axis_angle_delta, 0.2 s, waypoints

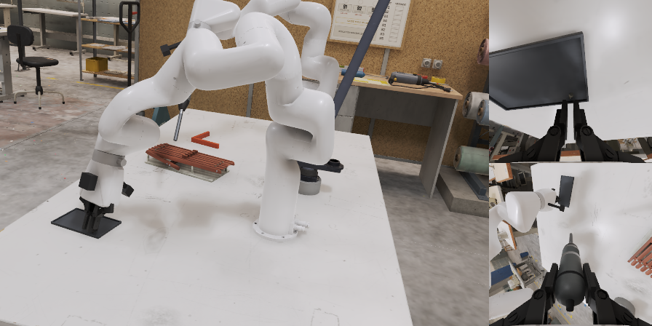R 397 127 354, -6 65 -76, 7 -76 -65, 35. L 499 528 39, 12 31 -94, -93 36 0, 8. Camera -16 1429 593, 15 -93 -35, -97 -20 10

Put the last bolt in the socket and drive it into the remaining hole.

right position: 0.0 0.0 0.1; rotation: 1.00 0.01 0.03 0.3; gripper: 2.0
left position: 0.0 0.0 -0.3; rotation: -0.21 -0.68 0.70 0.1; gripper: 0.9
